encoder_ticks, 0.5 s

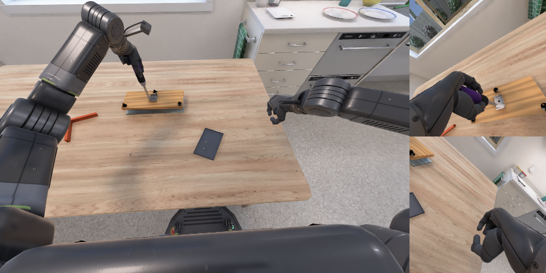R joints 110 73 -112 128 55 -62 65, 441 -286 143, 0 0 -100, 100 0 0, 2, tips 18 34 107, 18 60 108, 7 43 74, -10 40 66, -21 39 60. L joints 81 30 -54 71 45 -86 43, 668 237 212, -3 -4 -100, -97 -23 4, 21, tips 16 -29 123, 24 -62 125, 5 -67 124, -10 -43 56, -22 -42 50. Torso joints 247. Base. Head -3 53. Camera 107 -5 561, 53 -4 -84, -6 -100 0
3296,2881,771,3506,2675,1345,2788,2,18,34,107,18,60,108,7,43,74,-10,40,66,-21,39,60,2968,2389,1431,2855,2557,1073,2536,21,16,-29,123,24,-62,125,5,-67,124,-10,-43,56,-22,-42,50,247,0,0,2048,2010,2649

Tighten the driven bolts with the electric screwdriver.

3296,2880,771,3504,2675,1345,2788,3,18,34,106,18,61,108,7,43,73,-10,40,66,-21,39,60,2963,2389,1430,2855,2554,1077,2537,6,17,-50,116,23,-58,123,6,-54,119,-10,-43,56,-22,-42,50,247,0,0,2048,2009,2649
